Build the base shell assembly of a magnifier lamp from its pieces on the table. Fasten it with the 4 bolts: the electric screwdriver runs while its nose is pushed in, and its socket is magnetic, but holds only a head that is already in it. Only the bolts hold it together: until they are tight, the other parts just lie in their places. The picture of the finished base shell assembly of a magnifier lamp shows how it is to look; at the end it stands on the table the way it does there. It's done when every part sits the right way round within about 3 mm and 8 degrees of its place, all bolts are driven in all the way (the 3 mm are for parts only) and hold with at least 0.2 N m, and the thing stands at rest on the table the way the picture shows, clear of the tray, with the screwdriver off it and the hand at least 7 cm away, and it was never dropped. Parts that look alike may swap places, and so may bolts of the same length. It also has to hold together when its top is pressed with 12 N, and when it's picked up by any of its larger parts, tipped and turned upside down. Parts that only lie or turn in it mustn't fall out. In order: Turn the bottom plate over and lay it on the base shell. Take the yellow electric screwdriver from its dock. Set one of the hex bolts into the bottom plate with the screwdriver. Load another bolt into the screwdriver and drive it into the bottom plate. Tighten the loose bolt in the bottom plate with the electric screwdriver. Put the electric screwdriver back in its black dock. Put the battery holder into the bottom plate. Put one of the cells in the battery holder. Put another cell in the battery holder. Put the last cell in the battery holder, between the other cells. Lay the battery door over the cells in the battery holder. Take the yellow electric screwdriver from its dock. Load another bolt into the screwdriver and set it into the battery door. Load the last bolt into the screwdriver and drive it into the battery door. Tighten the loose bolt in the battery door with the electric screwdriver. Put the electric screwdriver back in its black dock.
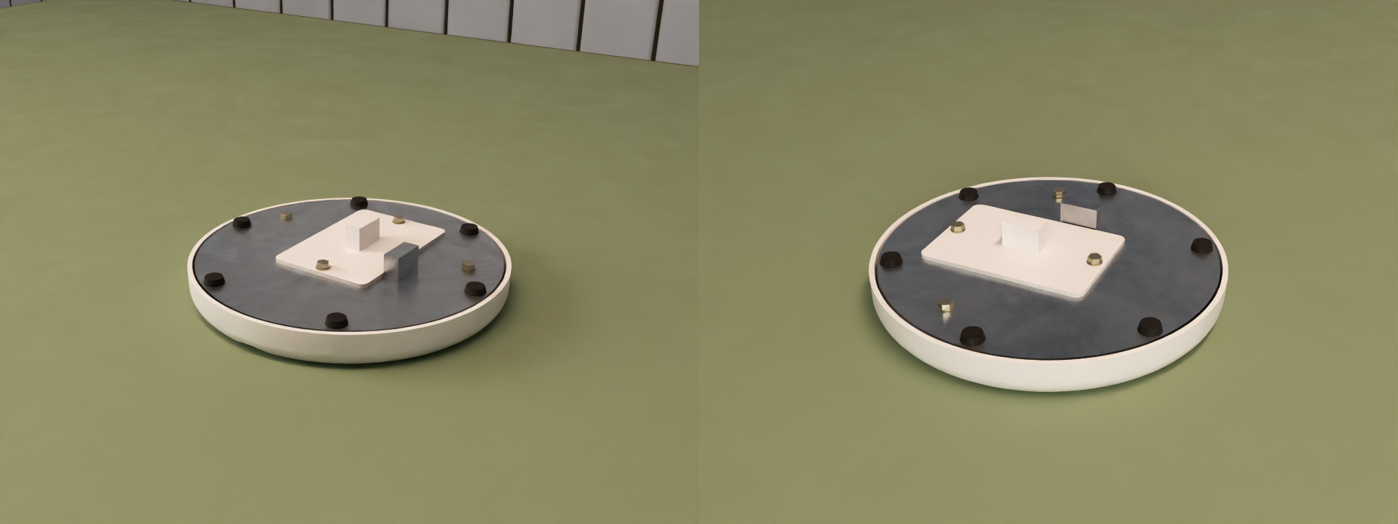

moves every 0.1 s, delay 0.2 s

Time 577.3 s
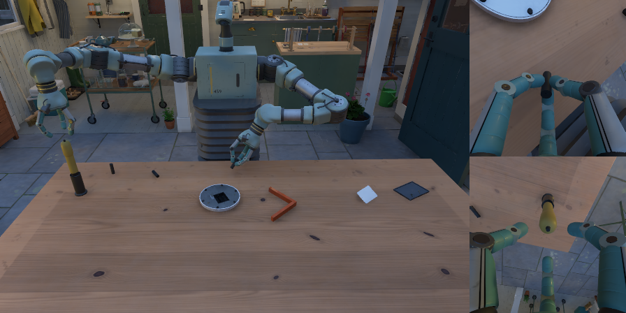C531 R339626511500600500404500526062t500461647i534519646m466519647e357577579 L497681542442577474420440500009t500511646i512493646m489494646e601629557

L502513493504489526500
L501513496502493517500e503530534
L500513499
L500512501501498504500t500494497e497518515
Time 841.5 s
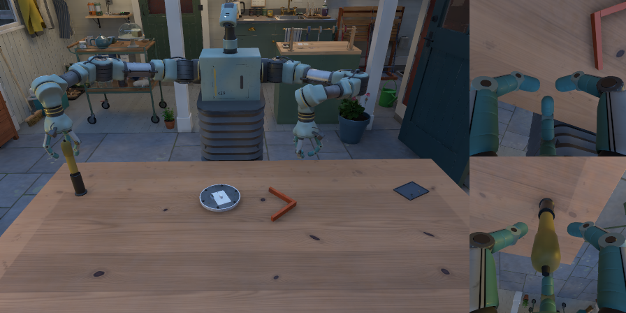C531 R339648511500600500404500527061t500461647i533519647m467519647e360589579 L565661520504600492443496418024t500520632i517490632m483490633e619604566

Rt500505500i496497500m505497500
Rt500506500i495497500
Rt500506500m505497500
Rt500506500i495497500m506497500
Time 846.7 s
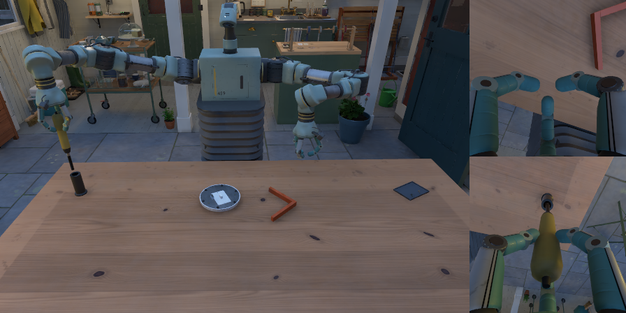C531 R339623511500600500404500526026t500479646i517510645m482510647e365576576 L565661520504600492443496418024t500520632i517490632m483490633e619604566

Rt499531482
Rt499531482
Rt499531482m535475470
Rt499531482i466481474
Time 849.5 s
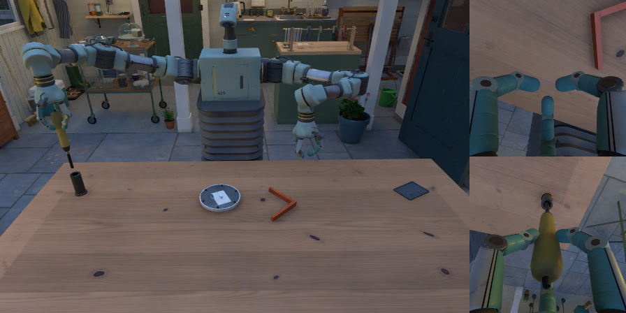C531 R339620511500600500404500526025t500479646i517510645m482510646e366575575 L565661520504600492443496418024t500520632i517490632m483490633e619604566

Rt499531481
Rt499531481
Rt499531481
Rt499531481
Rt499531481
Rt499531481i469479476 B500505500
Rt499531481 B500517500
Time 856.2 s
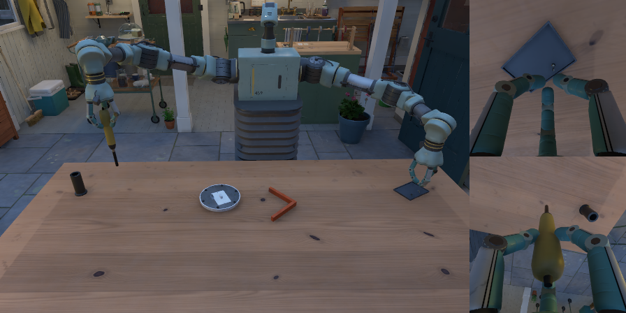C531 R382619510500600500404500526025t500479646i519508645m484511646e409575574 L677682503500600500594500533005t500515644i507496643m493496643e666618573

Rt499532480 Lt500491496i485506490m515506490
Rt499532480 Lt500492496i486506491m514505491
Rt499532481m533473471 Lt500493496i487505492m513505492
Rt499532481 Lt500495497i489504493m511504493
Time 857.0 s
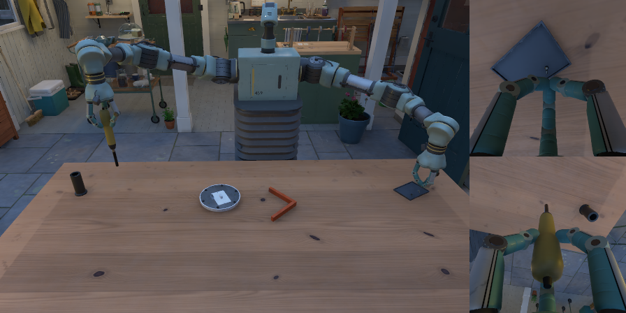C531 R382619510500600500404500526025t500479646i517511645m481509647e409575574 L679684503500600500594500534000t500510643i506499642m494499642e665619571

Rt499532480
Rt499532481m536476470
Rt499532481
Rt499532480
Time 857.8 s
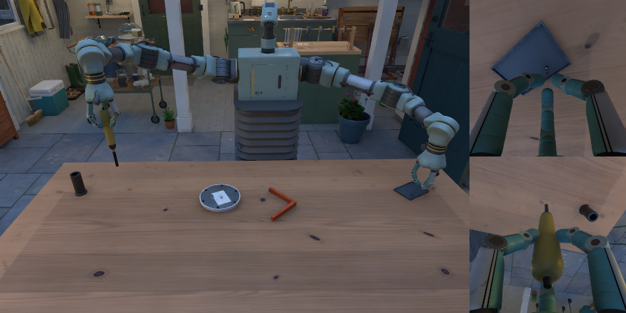C531 R382619510500600500404500526025t500479646i517510645m482509647e409575574 L679684503500600500594500534013t500515647i513493646m488492646e665619571

Rt499532480m536476469
Rt499532480
Rt499532481i471480478
Rt499532481
Rt499532480
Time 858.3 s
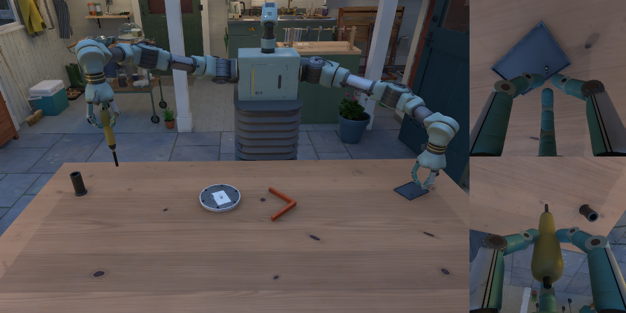C531 R382619510500600500404500526025t500479646i517510645m482509646e409575574 L679684503500600500594500534013t500515647i513493646m488492646e665619571

Rt499532480 Lt500498500i499500501m501501501
Rt499532480 L500501503t500496498i496502498m504502498
Rt499532480m536476469 L500505505t500489495i487507493m513508493
Rt499532480 L501509507t500482490i478513485m522513485
Rt499532480 L502513509t500476484i472516475m528517475
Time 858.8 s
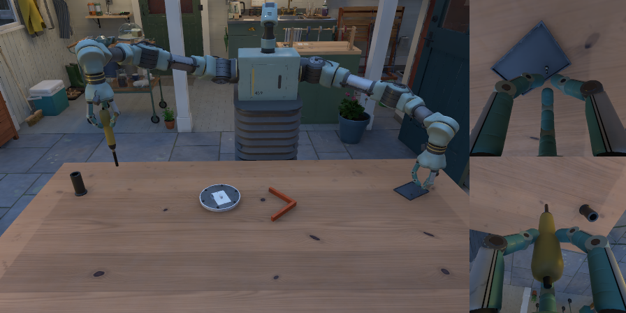C531 R382619510500600500404500526025t500479646i518510645m482510646e409575574 L679684503500600500594500534012t500514647i512493647m488493647e665619571

Rt499532480 L502513508t500476483i471516473m528516473
Rt499532480 L501512506
Rt499532480 L500508503i472516474m528516474
Rt499532480 L500505502
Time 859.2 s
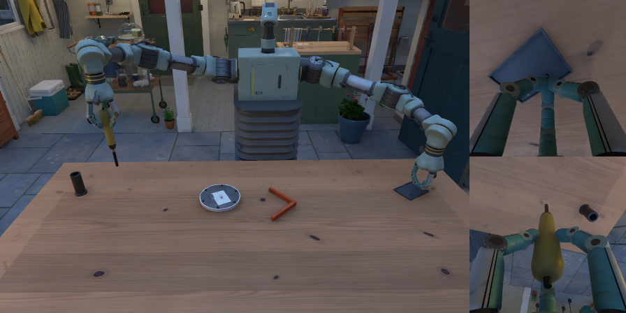C531 R382619510500600500404500526025t500479646i518510645m482510646e409575574 L679688505500600500594500534000t500506643i505497642m495497643e666621574

Rt499532480 L499502502
Rt499532480 L498501503
Rt499532480 L497500504
Rt499532480 L497499506
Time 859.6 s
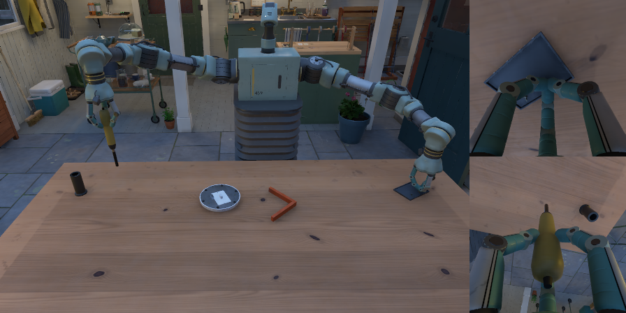C531 R382619510500600500404500526025t500479646i518510645m482510646e409575574 L679691505500600500594500534000t500506643i505498642m495497643e666622574

Rt499532480 L496499506
Rt499532480 L496498507
Rt499532480 L496499506
Rt499532480 L497499506
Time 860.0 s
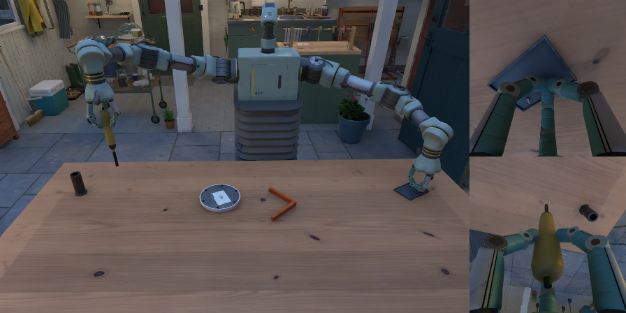C531 R382619510500600500404500526025t500479646i518510645m482510646e409575574 L678691507500600500594500534000t500506643i505498642m495497643e667623575

Rt499532480 L497499505
Rt499532480 Li473515475m527516475
Rt498532480i471480478 Lt500482488i478512482m522512482
Rt498532480 Lt500506503i505497504m495497504
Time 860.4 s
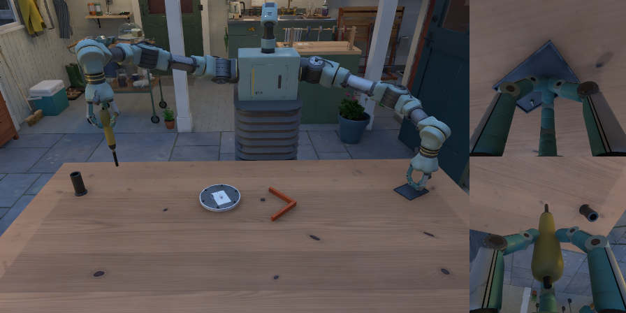C531 R382619510500600500404500526025t500479646i518510645m482510646e409575574 L677691508500600500594500535000t500506643i505498642m495497643e668622577

Rt498532480 L500497501
Rt498532480 L500499501m495497503
Rt498532480
Rt498532480 Li501499501
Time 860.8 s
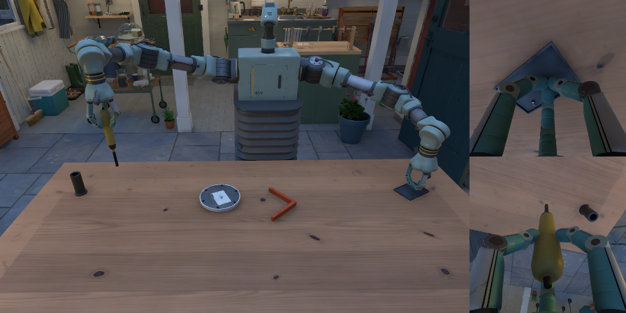C531 R382619510500600500404500526025t500479646i518510645m482510646e409575574 L677691508500600500594500534002t500510645i508496645m493496645e668622578

Rt498532480
Rt498532480
Rt498532480
Rt498532480 Lt500497500i497502499m502501500
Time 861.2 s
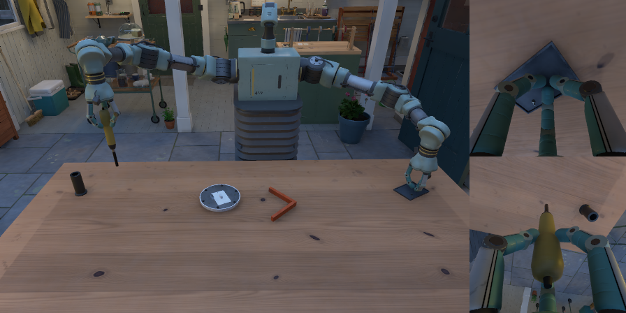C531 R382619510500600500404500526025t500479646i518510645m482510646e409575574 L677691508500600500594500534008t500512646i510494647m490494646e668622578

Rt498532480 Lt500496500i495503499m504502500
Rt498532480 L499499501t500501500i501499500m500500501
Rt498532480 Lt500502500m499499500
Rt498532480 Li503498500m498499500
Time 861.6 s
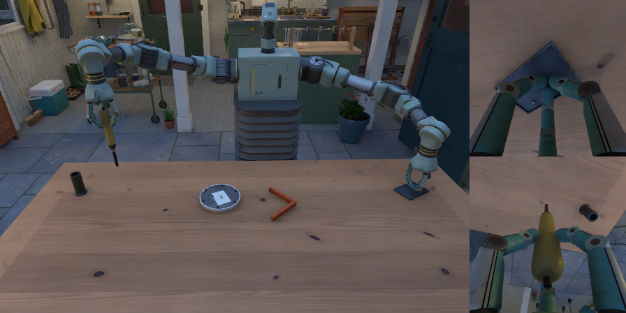C531 R382619510500600500404500526025t500479646i518510645m482510646e409575574 L677691508500600500594500534004t500510646i508496646m491495646e668622578

Rt498532480
Rt498532480
Rt498532480 L500496501
Rt498532480 L500493501t500503500i503499500m497498500
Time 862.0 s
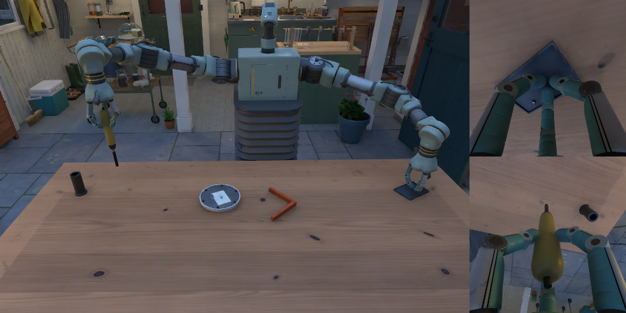C531 R382619510500600500404500526025t500479646i518510645m482510646e409575574 L676691508500600500594500534008t500512646i510494646m490494647e668622578

Rt498532480 L500487499
Rt498532480 L500483496t500503500i502499500
Rt498532480 L499482494
Rt498532480m536476469 L499485494
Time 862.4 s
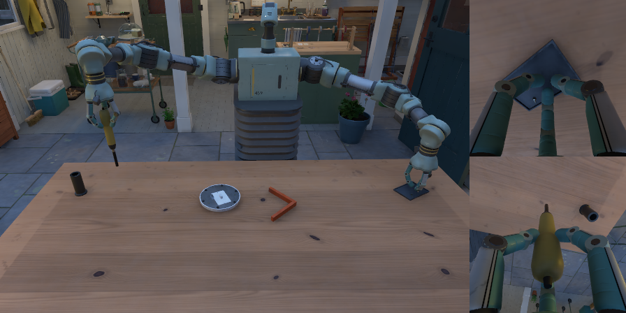C531 R382619510500600500404500526025t500479646i518510645m482510646e409575574 L676689508500600500594500534013t500514646i513493646m488493647e668622578

Rt498532480 L499490496
Rt498532480
Rt498532480
Rt498532480
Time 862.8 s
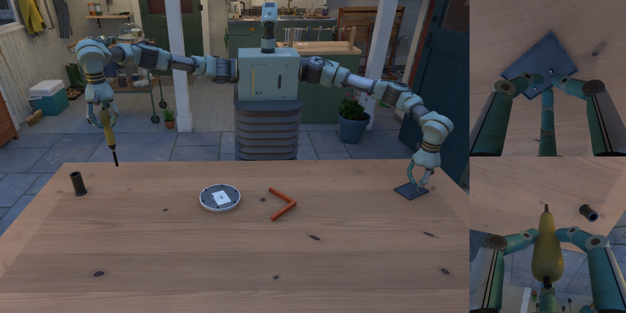C531 R382619510500600500404500526025t500479646i518509645m483510646e409575574 L676685506500600500594500535014t500515646i513493646m487492647e668620576

Rt498532480
Rt499532480i469483478m533473470
Rt499532480
Rt499532480i468484478
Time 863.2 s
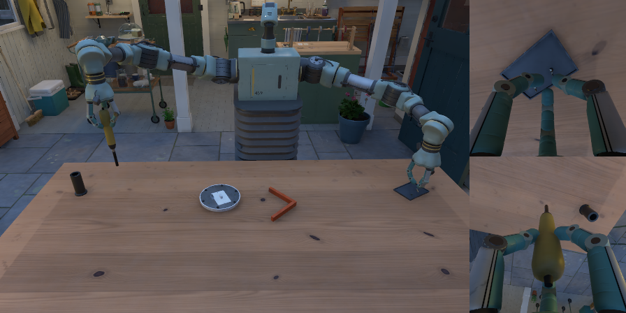C531 R382619510500600500404500526025t500479646i520507645m485512646e409575574 L676685506500600500594500534014t500515646i513493646m487492647e668620575

Rt499532480
Rt499532480
Rt499532480i468484478m533472469
Rt499532480m533472470
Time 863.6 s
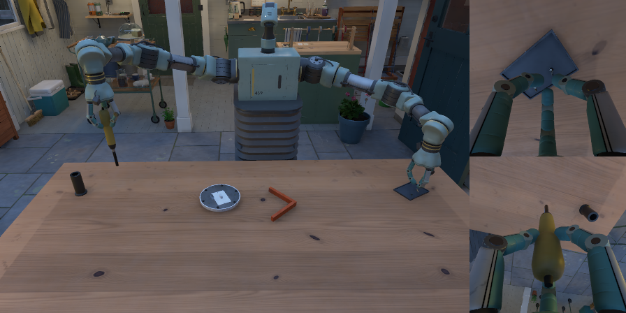C531 R382619510500600500404500526025t500479646i520508646m485512646e409575574 L676685506500600500594500534014t500515646i513493646m487492647e668620575

Rt499532480i468485478m532472470
Rt499532480m531472471
Rt499532480i468485479m531472472
Rt499532480
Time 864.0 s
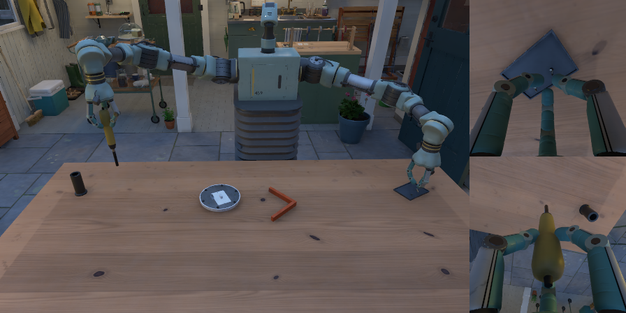C531 R382619510500600500404500526025t500479646i519508645m484511646e409575574 L676685506500600500594500534014t500515646i513493646m487492647e668620575

Rt499532480i470482478m534475471
Rt499532480i472480479
Rt499532480m536477470
Rt499532480
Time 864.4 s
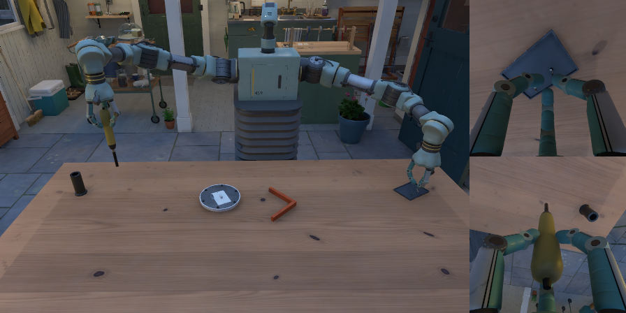C531 R382619510500600500404500526025t500479646i516511645m481508647e409575574 L676685506500600500594500534014t500515646i513493646m487492647e668620575

Rt499532480m537476469
Rt499532480
Rt499532480
Rt499532480i472480479m537476469
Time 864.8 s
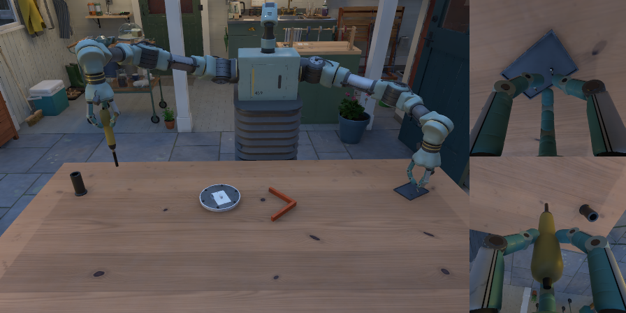C531 R382619510500600500404500526025t500479646i517510645m481509647e409575574 L676685506500600500594500534014t500515646i513493646m487492647e668620575

Rt499532480
Rt499532480
Rt498532480 L501500501
Rt498532480 L502504500499501500500
Rt498532480 L504509499499503500500t500498499i498501499m503502498
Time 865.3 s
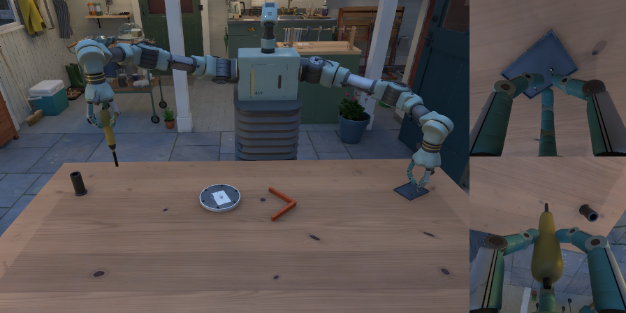C531 R382619510500600500404500526025t500479646i517510645m482509647e409575574 L676685506500600500594500534014t500515646i513493646m487492647e668620575

Rt498532480i472480479 L505514499499504500500t500492496i490506494m511507494
Rt498532480 L505516499t500485492i481511488m520512488
Rt498532480m537476468 L503514500500502500500t500480488i475514481m525514481
Rt498532480 L502511501t500485491i480510485m519511485
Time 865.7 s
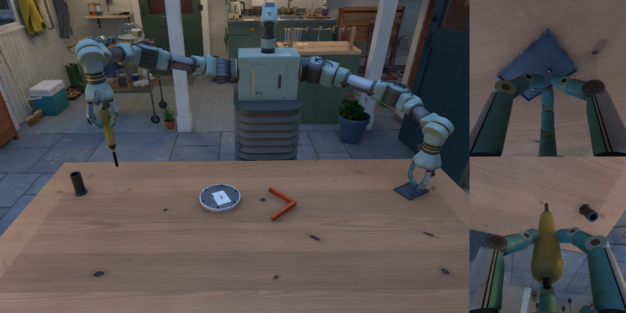C531 R382619510500600500404500526025t500479646i517510645m482509647e409575574 L677687505500600500595500532008t500513645i510494645m490494645e667621575

Rt498532480 L501508501t500487493i483509488m517509488
Rt498532480i472480479m537476469 L501505502t500489494i485508490m515508489
Rt498532480 L500502501t500490495i486507491m514507491
Rt498532480 Lt500491495i488506492m513506492
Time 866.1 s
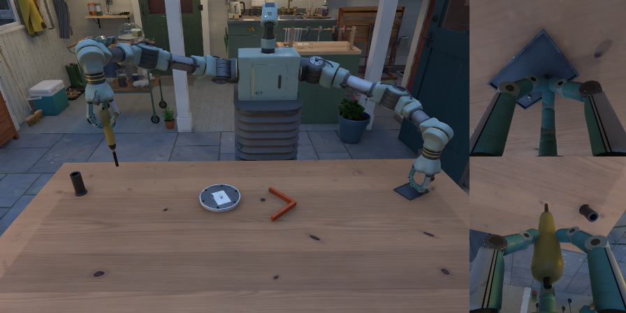C531 R382619510500600500404500526025t500479646i517510645m482509647e409575574 L678692505500600500595500530000t500508643i506498642m495498642e666623574

Rt498532480 Lt500487492i483509488m518509487
Rt498532480 Lt500478485i474514477m527515476
Rt498532480 Lt500477484i472515475m528515474
Rt498532480 Lm528515474
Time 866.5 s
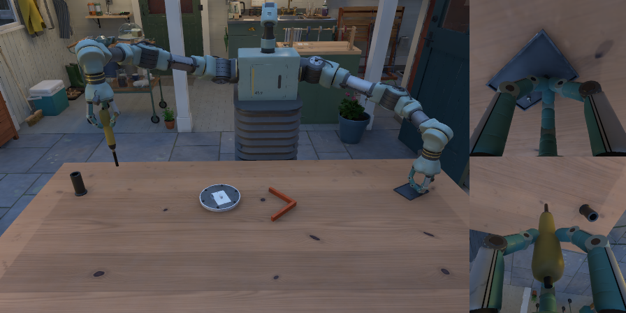C531 R382619510500600500404500526025t500479646i518509646m483510646e409575574 L678692505500600500595500530000t500508643i505498642m495498643e666623574

Rt498532480m535475469
Rt498532480 Li473514476m527515475
Rt498532480 Lt500478485i474514477
Rt498532480 Lt500479485m527515476
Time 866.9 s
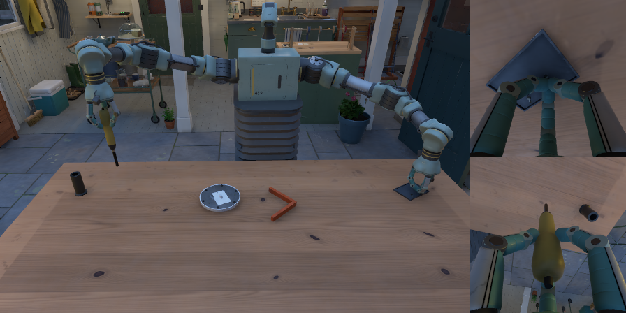C531 R382619510500600500404500526025t500479646i518509646m483510646e409575574 L678692505500600500595500530000t500507643i505498642m495498642e666623574

Rt498532480
Rt498532480
Rt498532480 Lm527514476
Rt498532480i470481479
Rt498532480
Rt498532480 Li474514478
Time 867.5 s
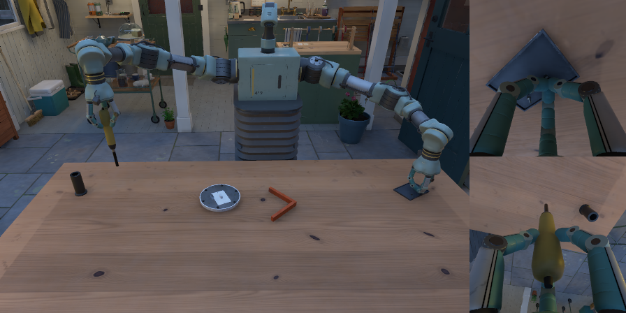C531 R382619510500600500404500526025t500479646i518509646m483510646e409575574 L678692505500600500595500530000t500507643i505498642m495498643e666623574

Rt498532480
Rt499532480
Rt499532480i470481478 Lm526514477
Rt499532480 Lt500479486
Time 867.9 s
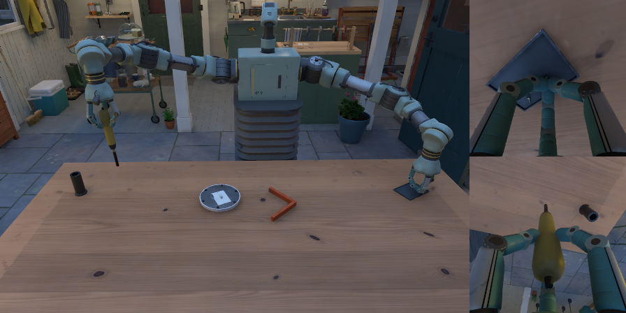C531 R382619510500600500404500526025t500479646i518509646m483510646e409575574 L678692505500600500595500530000t500507643i505498642m495498643e666623574

Rt499532480
Rt499532480
Rt499532480
Rt499532480 Lt500480486i475514478
Rt499532480
Rt499532480 Li475513479m526514478
Rt499532480
Rt499532480 Lm526514477
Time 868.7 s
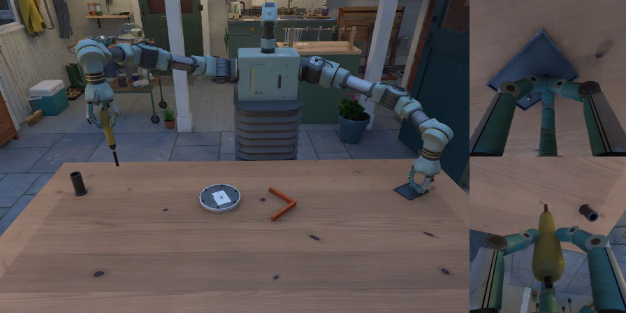C531 R382619510500600500404500526025t500479646i518509646m483510646e409575574 L678692505500600500595500530000t500507643i505498642m495498643e666623574

Rt499532480i470482478
Rt499532480m535474469 Lm526514478
Rt499532480
Rt499532480 Lm525514478
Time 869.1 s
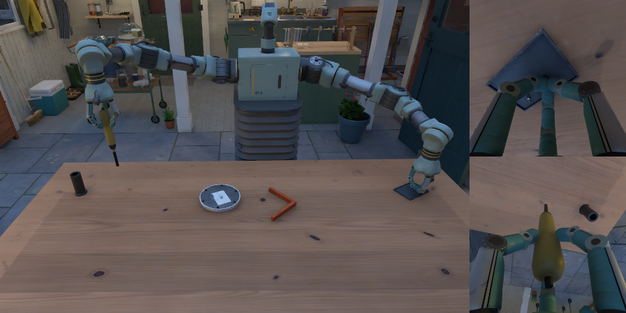C531 R382619510500600500404500526025t500479646i518509646m483510646e409575574 L678692505500600500595500530000t500507643i505498642m495498643e666623574

Rt499532480
Rt499532480i470481478m535475469
Rt499532480 Lt500480487
Rt499532480
Rt499532480
Rt499532480
Rt499532480 Li476513480m525513479
Rt499532480 Lt500481487
Rt499532480 Li476513480m524513479
Rt499532480 Li477513481m524513480
Rt499532480
Rt499532480
Rt499532480
Rt499532480
Rt499532480
Rt499532480
Rt499532480
Rt499532480
Rt499532480
